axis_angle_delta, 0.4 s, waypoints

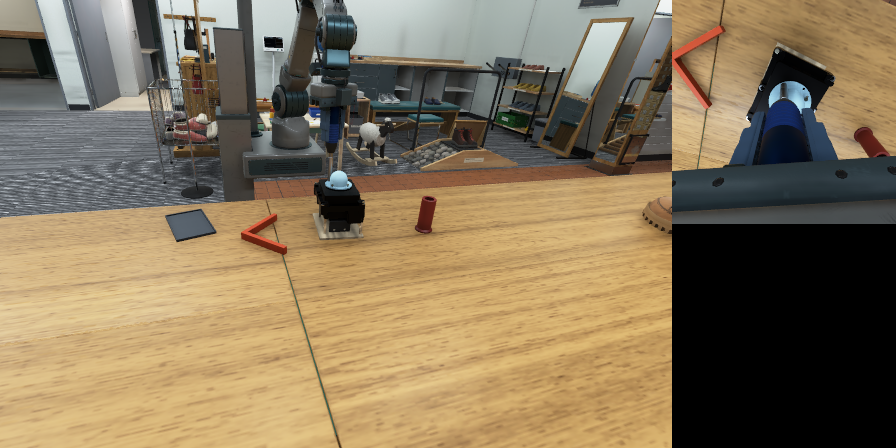R 71 -503 245, 0 0 -100, 91 41 0, 33. Base. Camera -184 -1333 458, 28 84 -47, 95 -29 6

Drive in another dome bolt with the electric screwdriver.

position: 0.0 0.0 0.0; rotation: 0.64 0.77 -0.03 0.1; gripper: 0.0
base: 0.0 0.0 0.0
